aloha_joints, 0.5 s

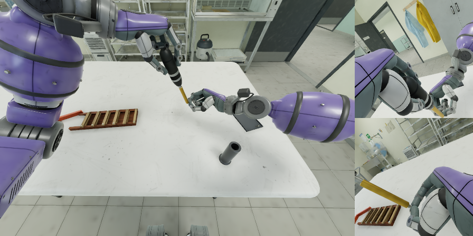R joints 108 59 -99 112 115 -3 36, 511 -39 921, -12 91 -40, 99 13 -2, 0, tips 18 39 106, 19 52 108, 6 44 69, -10 41 62. L joints 89 30 -25 117 80 -80 5, 486 17 1091, 12 -41 -90, -44 79 -42, 22, tips 15 -25 124, 24 -62 125, 6 -61 126, -10 -43 56. Torso joints 361. Base. Head 0 50. Camera 183 0 1236, 64 0 -77, 0 -100 0
[1.550, 0.521, -0.434, 2.038, 1.393, -1.398, 0.079, 0.23, 0.015, -0.025, 0.124, 0.024, -0.062, 0.125, 0.006, -0.061, 0.126, -0.010, -0.043, 0.056, 1.879, 1.037, -1.735, 1.963, 2.008, -0.057, 0.622, 0.00, 0.018, 0.039, 0.106, 0.019, 0.052, 0.108, 0.006, 0.044, 0.069, -0.010, 0.041, 0.062, 0.361, 0.000, 0.000, 0.000, 0.000, 0.873]

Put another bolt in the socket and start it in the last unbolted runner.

[1.551, 0.522, -0.433, 2.039, 1.394, -1.398, 0.079, 0.07, 0.017, -0.047, 0.118, 0.023, -0.053, 0.122, 0.006, -0.050, 0.120, -0.010, -0.043, 0.056, 1.828, 1.039, -1.703, 1.973, 1.988, 0.003, 0.611, 0.00, 0.017, 0.040, 0.106, 0.019, 0.051, 0.107, 0.006, 0.044, 0.070, -0.010, 0.041, 0.062, 0.361, 0.000, 0.000, 0.000, 0.000, 0.872]
